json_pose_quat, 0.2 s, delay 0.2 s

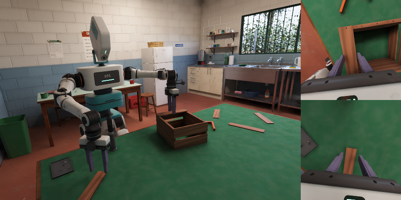R 625 -338 42, 0 0 -100, 78 62 0, 62. L 536 274 150, 0 0 -100, 93 -37 0, 53. Base. Camera 1322 -583 555, -74 62 -26, 65 75 -5
{"right": {"position": [0.625, -0.338, 0.042], "rotation": [0.001, -0.434, -0.901, 0.002], "gripper": 0.062}, "left": {"position": [0.536, 0.274, 0.150], "rotation": [0.001, -0.827, -0.562, 0.000], "gripper": 0.053}, "base": [0.000, 0.000, 0.000]}

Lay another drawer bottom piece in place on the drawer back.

{"right": {"position": [0.624, -0.338, 0.021], "gripper": 0.056}}
